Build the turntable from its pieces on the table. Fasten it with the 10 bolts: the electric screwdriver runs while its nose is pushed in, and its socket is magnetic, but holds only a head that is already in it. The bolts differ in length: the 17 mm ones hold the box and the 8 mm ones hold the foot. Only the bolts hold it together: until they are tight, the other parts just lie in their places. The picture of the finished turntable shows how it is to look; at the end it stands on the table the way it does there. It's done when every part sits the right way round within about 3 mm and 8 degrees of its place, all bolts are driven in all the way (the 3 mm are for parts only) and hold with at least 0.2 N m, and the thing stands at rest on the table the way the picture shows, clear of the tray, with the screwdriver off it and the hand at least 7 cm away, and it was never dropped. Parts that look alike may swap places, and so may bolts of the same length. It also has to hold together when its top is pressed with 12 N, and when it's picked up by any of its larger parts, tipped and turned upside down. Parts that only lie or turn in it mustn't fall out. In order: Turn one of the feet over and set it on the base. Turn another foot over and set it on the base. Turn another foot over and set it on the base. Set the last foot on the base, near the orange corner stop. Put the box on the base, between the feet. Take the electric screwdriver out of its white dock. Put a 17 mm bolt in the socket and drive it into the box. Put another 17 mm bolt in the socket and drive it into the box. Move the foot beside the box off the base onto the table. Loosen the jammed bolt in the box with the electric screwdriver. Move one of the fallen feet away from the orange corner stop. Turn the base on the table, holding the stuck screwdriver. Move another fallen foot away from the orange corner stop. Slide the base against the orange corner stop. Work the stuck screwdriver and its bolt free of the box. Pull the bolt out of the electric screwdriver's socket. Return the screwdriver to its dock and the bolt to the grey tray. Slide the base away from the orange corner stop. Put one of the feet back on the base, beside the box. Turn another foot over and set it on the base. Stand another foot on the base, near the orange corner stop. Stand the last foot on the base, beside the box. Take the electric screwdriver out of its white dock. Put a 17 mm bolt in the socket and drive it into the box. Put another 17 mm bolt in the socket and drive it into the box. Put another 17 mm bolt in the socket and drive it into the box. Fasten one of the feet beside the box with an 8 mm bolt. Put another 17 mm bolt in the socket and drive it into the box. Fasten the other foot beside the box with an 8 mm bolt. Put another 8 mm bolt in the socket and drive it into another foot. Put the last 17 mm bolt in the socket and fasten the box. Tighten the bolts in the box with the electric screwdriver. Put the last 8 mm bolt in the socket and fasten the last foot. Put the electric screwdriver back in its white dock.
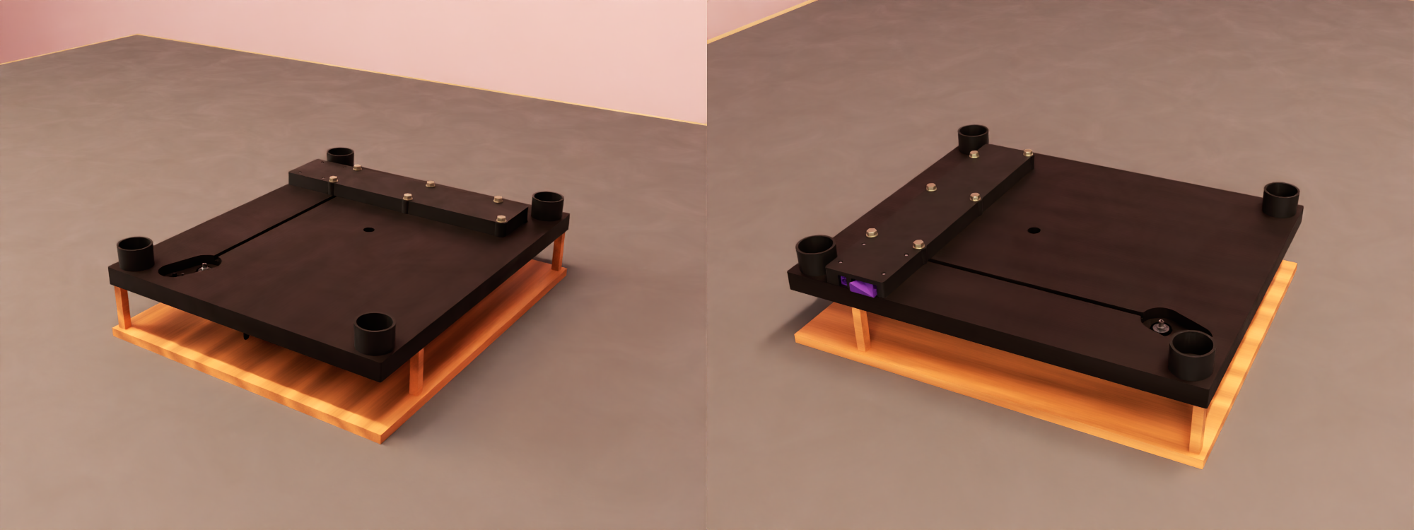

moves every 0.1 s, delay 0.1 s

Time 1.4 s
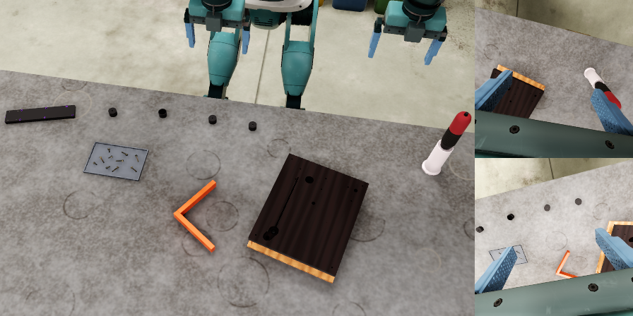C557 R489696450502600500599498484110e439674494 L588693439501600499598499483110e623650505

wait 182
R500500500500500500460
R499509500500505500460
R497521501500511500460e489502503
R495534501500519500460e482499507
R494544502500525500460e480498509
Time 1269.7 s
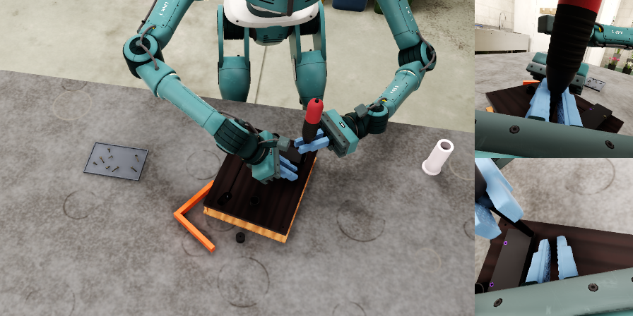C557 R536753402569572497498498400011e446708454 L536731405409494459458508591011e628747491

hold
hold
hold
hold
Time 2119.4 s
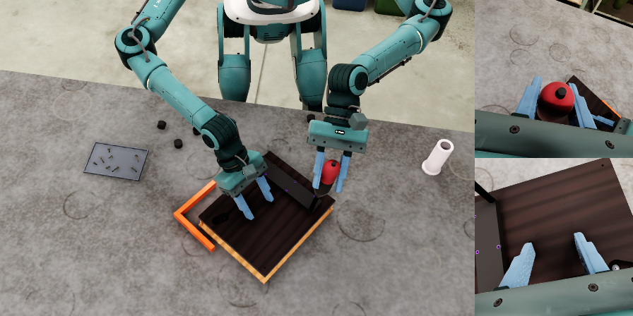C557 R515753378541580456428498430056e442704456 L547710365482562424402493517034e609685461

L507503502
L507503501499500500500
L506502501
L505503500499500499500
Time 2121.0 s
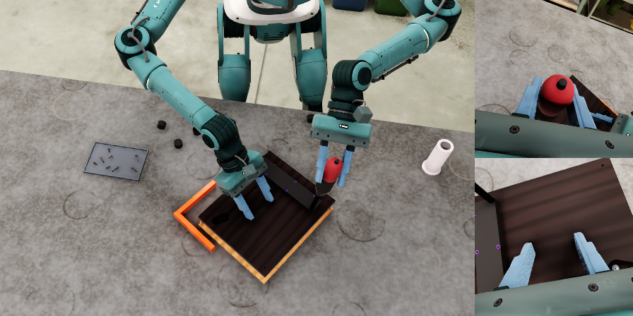C557 R515753378541580456428498430056e442704456 L548710367480559422402490518034e613685462

hold
L504503499
hold
hold
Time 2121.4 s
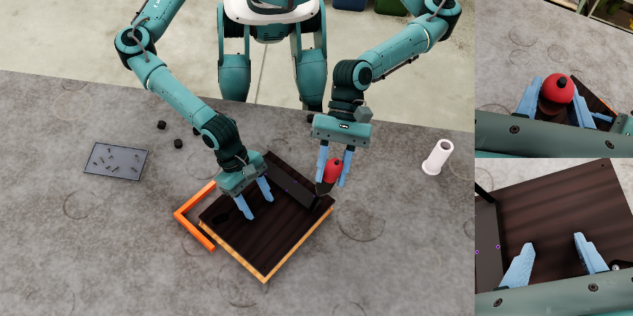C557 R515753378541580456428498430056e442704456 L548710368479559422402490519034e613685462

hold
hold
hold
L504503498
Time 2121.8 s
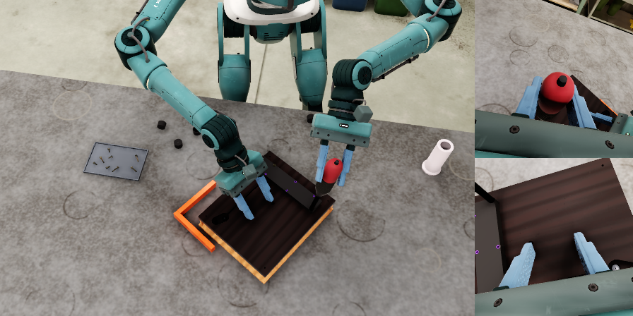C557 R515753378541580456428498430056e442704456 L548710368480559422402491518034e613685462

hold
hold
hold
hold
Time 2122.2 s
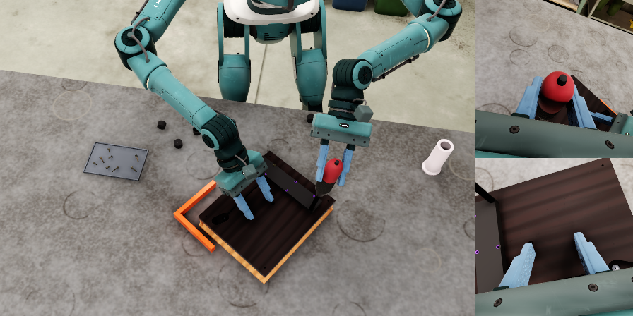C557 R515753378541580456428498430056e442704456 L548710368479559422402490518034e614685462

hold
hold
hold
hold
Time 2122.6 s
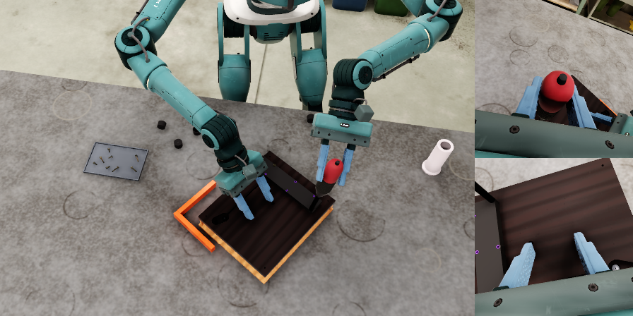C557 R515753378541580456428498430056e442704456 L549710368479558422402490518034e614686462

hold
L501503497
L500503498501500497500
L498503498502500496500
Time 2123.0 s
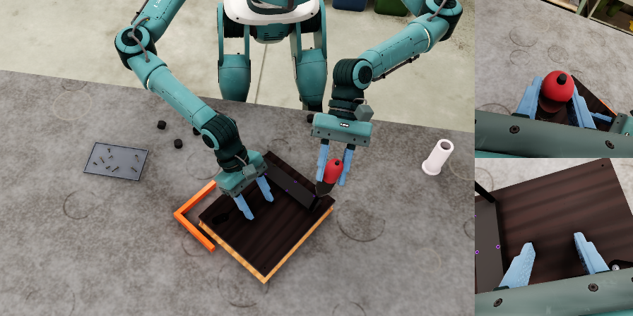C557 R515753378541580456428498430056e442704456 L548710368480559422402490518034e613685462

L497503499502500496500
L497503499502500496500
hold
L499503499501500498516
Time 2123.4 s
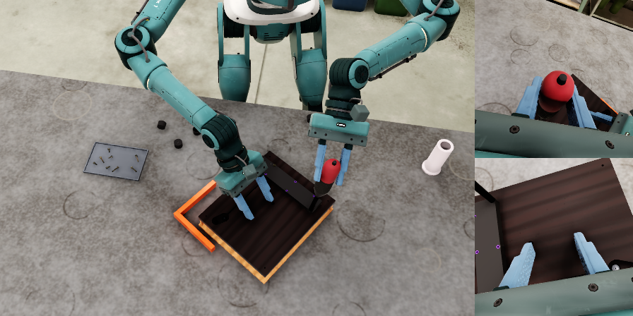C557 R515753378541580456428498430056e442704456 L547710368481561423402492518034e611685462

hold
hold
hold
hold
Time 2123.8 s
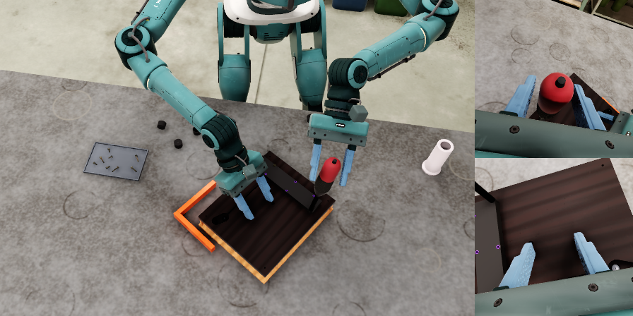C557 R515753378541580456428498430056e442704456 L547710368482561423402493518050e611684461

L500502498501500500500
L499502496
L499502492
L498502490
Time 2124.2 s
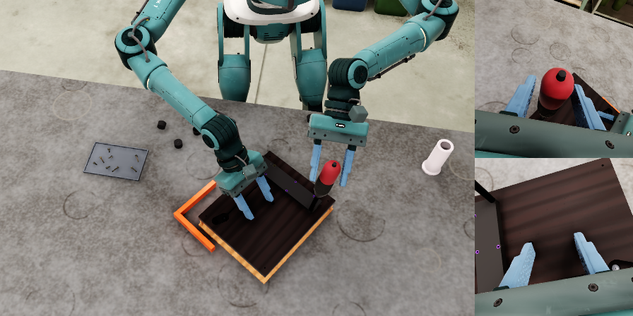C557 R515753378541580456428498430056e442704456 L547710367482561423402494518050e610684461

L498503489
L498503491
hold
hold
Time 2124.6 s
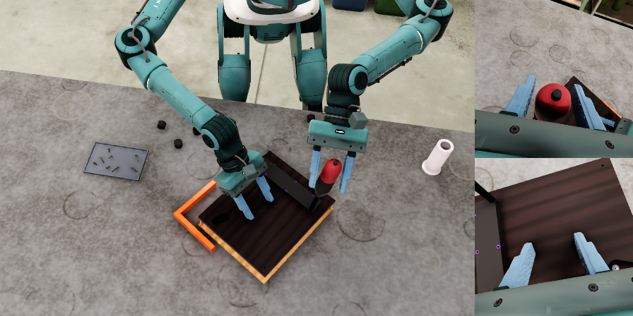C557 R515753378541580456428498430056e442704456 L547710364482562423402493518050e608685460

L499502498500500500460
hold
hold
hold
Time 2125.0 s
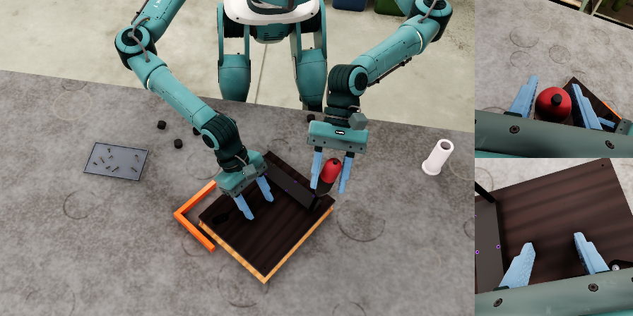C557 R515753378541580456428498430056e442704456 L547710364482561423402493518035e607685460

hold
hold
hold
hold
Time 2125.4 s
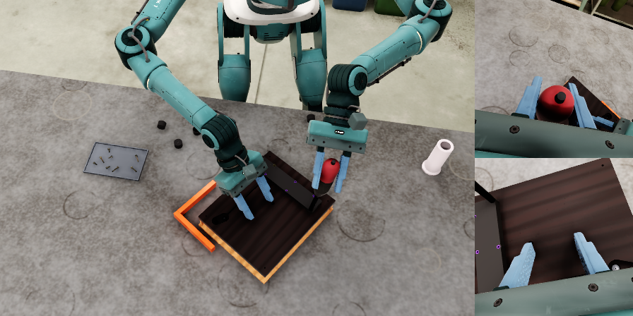C557 R515753378541580456428498430056e442704456 L546710364481562424402493518034e608685460

hold
hold
hold
hold
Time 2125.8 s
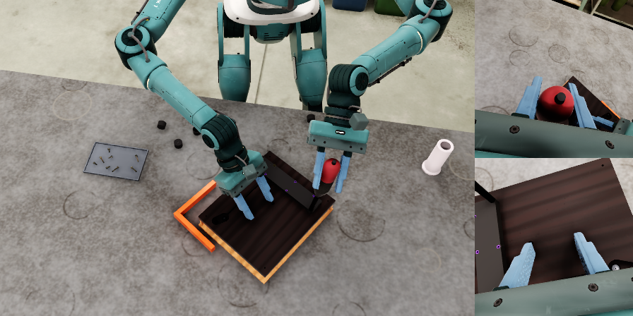C557 R515753378541580456428498430056e442704456 L547710364481562424402492518034e608685460

hold
L501502498
hold
hold
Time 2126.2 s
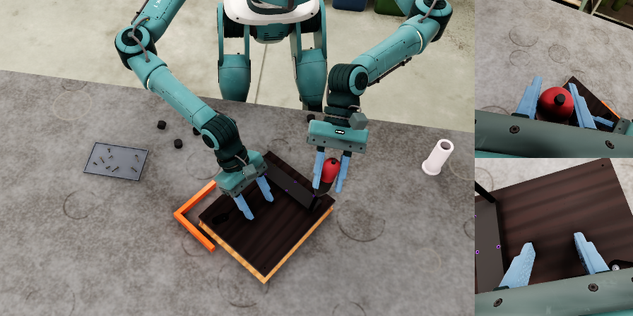C557 R515753378541580456428498430056e442704456 L547710364481562423402492518034e608685460

L500502497
hold
hold
hold
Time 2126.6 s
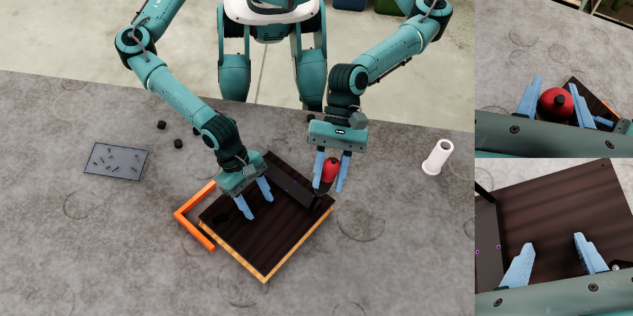C557 R515753378541580456428498430056e442704456 L547710364481562424402492518034e608685461

hold
hold
hold
hold
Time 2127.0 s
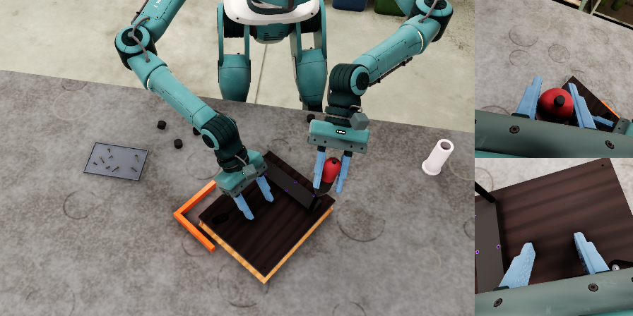C557 R515753378541580456428498430056e442704456 L547710364481562424402492518034e608685461

hold
hold
hold
hold
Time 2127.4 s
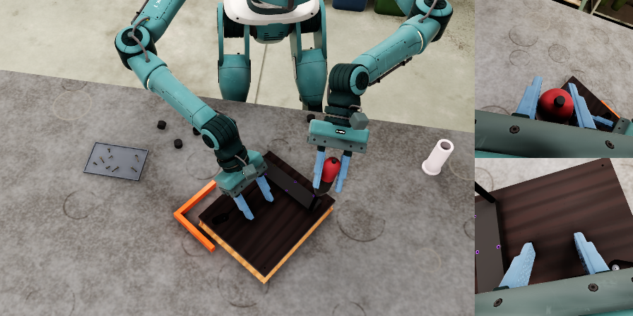C557 R515753378541580456428498430056e442704456 L547710364481562424402492518034e608685461

hold
L500503497
hold
L501503498
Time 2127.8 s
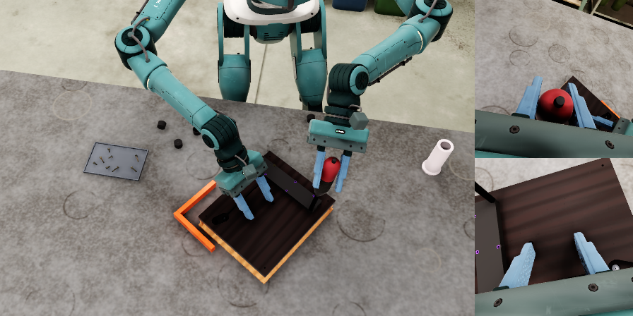C557 R515753378541580456428498430056e442704456 L547710364482562424402493518034e608685460

L503502500498500500500
L504502501497500500500
L504502502497500500500
L504502502497500499500
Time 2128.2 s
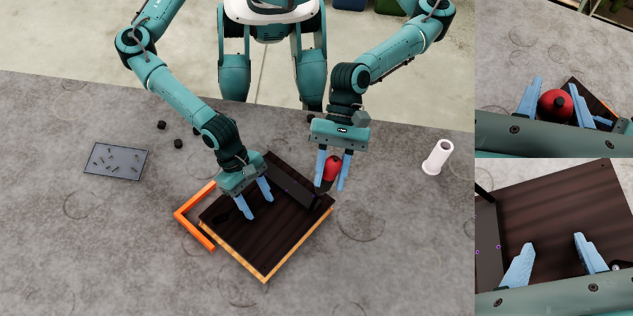C557 R515753378541580456428498430056e442704456 L548710366480560422402491518034e611685461

L505502503497500499500
L504503503
L503503501499499498500
L503503501
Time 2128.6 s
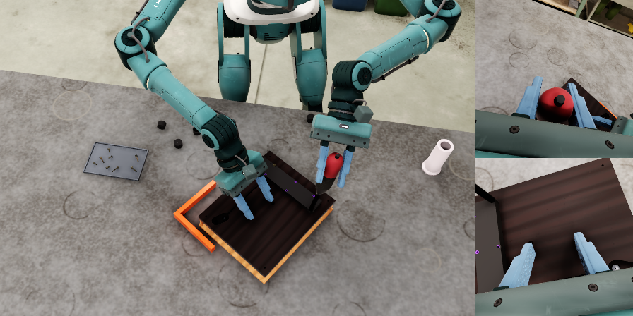C557 R515753378541580456428498430056e442704456 L548709367479557420402490518034e614686462

L502503500
L502503500500500498500
hold
L502504500500500498500
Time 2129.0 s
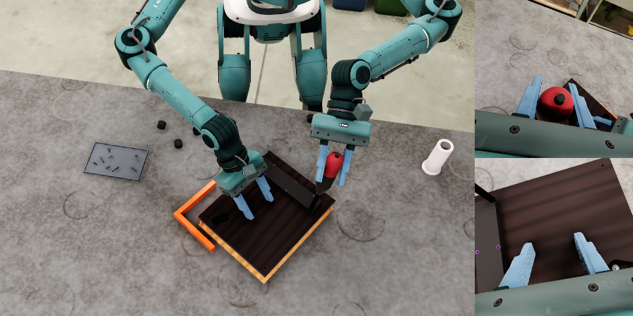C557 R515753378541580456428498430056e442704456 L548709368480555419402490518033e614686462

L501504501
hold
L501504500
L501504500501500497500
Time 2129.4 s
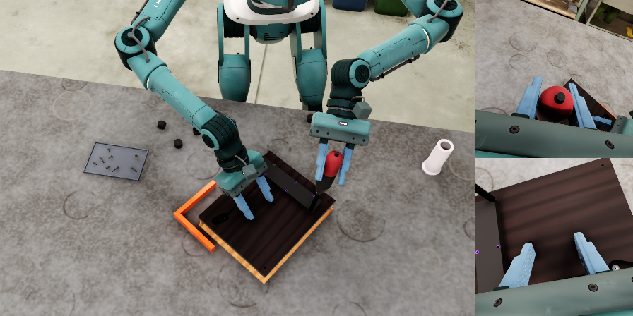C557 R515753378541580456428498430056e442704456 L548709368480554418402491518034e615686462

hold
hold
L502504499502500498500
hold
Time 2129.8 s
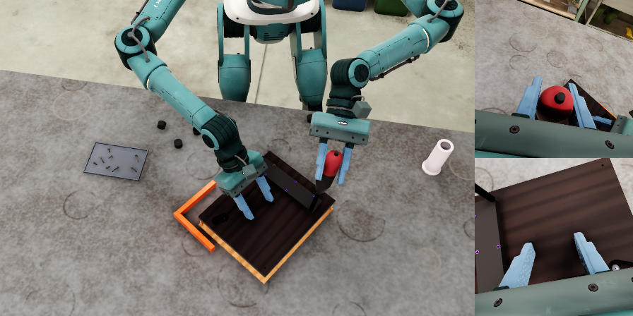C557 R515753378541580456428498430056e442704456 L548709368480554418402491519034e615686462

hold
hold
L501504499
hold
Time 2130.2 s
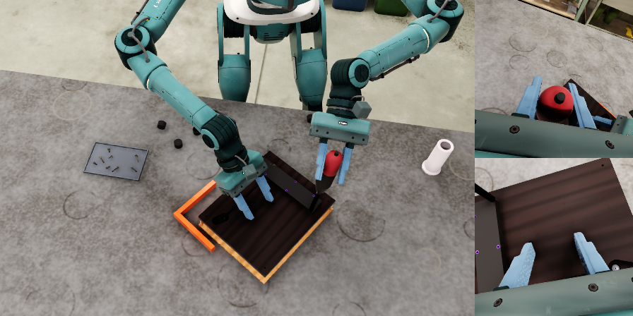C557 R515753378541580456428498430056e442704456 L548709368480554418402491518033e615686462

hold
hold
hold
hold
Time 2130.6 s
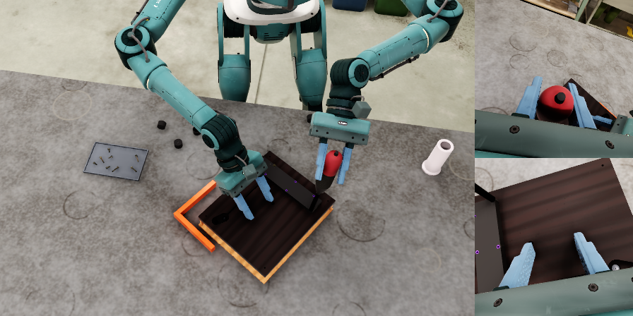C557 R515753378541580456428498430056e442704456 L548709368480555418402492518034e614686462

hold
hold
hold
hold
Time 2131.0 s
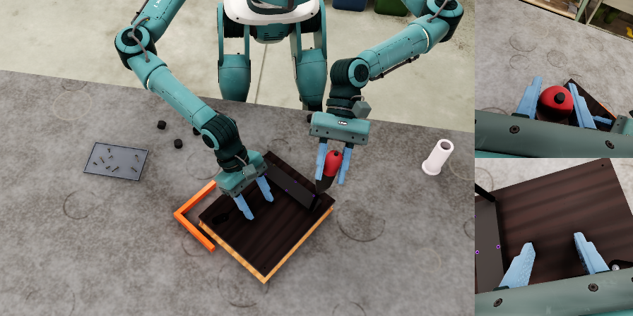C557 R515753378541580456428498430056e442704456 L548709369480555419402492518034e615686462

hold
hold
hold
hold
